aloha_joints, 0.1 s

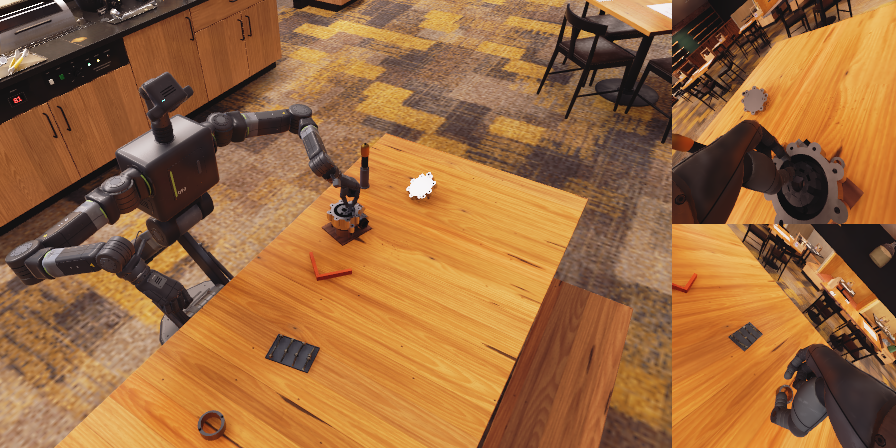R joints 92 86 -70 109 94 -71 4, 429 -403 303, 0 0 -100, 94 34 0, 11, tips 17 29 107, 17 65 108, 6 44 74, -10 40 66, -21 39 60. L joints 71 64 -75 108 44 -89 100, 494 385 133, 5 -6 -100, -57 -82 2, 0, tips 15 -36 124, 16 -56 126, 6 -45 65, -10 -42 57, -21 -41 52. Torso joints 278. Base. Camera 1280 -867 1383, -42 61 -67, 84 55 -2
[1.234, 1.123, -1.302, 1.882, 0.761, -1.560, 1.739, 0.00, 0.015, -0.036, 0.124, 0.016, -0.056, 0.126, 0.006, -0.045, 0.065, -0.010, -0.042, 0.057, -0.021, -0.041, 0.052, 1.613, 1.506, -1.227, 1.904, 1.633, -1.246, 0.072, 0.11, 0.017, 0.029, 0.107, 0.017, 0.065, 0.108, 0.006, 0.044, 0.074, -0.010, 0.040, 0.066, -0.021, 0.039, 0.060, 0.278, 0.000, 0.000, 0.000]

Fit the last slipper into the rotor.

[1.227, 1.122, -1.304, 1.886, 0.754, -1.558, 1.747, 0.00, 0.016, -0.043, 0.122, 0.018, -0.048, 0.123, 0.006, -0.044, 0.065, -0.011, -0.042, 0.057, -0.021, -0.041, 0.053, 1.613, 1.506, -1.227, 1.904, 1.633, -1.246, 0.072, 0.11, 0.017, 0.029, 0.106, 0.017, 0.065, 0.108, 0.006, 0.044, 0.074, -0.010, 0.040, 0.066, -0.021, 0.039, 0.059, 0.278, 0.000, 0.000, 0.000]
